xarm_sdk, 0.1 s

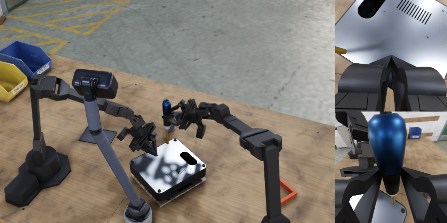R 337 42 230, -9 94 -34, 100 9 -1, 29. L 248 54 93, 1 -50 -86, -100 -1 0, 0. Camera -810 -521 1282, 70 34 -63, 42 -91 -2
right.set_servo_cartesian([337.3, 42.0, 229.6, -178.7, -70.1, 94.1])
right.set_gripper_position(377)
left.set_servo_cartesian([247.6, 54.0, 93.4, -179.8, -30.3, -89.8])
left.set_gripper_position(0)

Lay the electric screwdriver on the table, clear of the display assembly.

right.set_servo_cartesian([337.2, 41.9, 230.1, -178.7, -70.1, 94.1])
right.set_gripper_position(312)
left.set_servo_cartesian([247.6, 54.1, 93.4, -179.9, -30.4, -89.7])
